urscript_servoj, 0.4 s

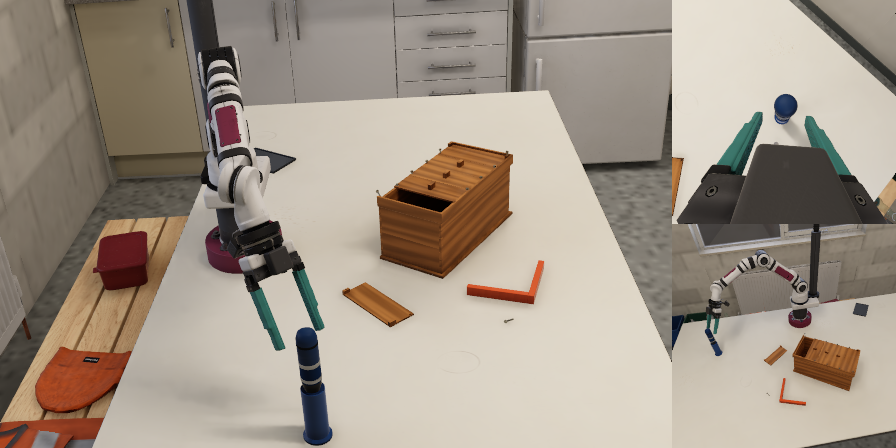R joints 77 40 77 9 45 -52, 188 -558 194, 32 -38 -87, -77 -64 0, 62. Camera 363 -1603 975, -8 87 -49, 100 5 -8
servoj([1.3364, 0.6905, 1.3377, 0.1555, 0.7878, -0.9006])
rq_move(56)

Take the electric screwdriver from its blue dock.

servoj([1.3304, 0.7037, 1.3384, 0.1647, 0.7637, -0.8985])
